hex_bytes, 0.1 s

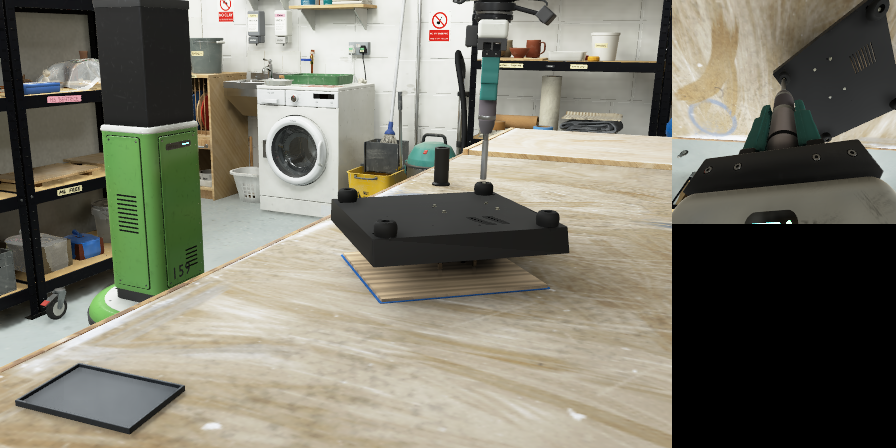R 271 90 1250, -2 100 1, -21 0 -98, 31. Base. Camera 375, 0 26 97, 100 0 0

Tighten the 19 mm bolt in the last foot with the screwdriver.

7FF7FD80D800800800FFF800800800
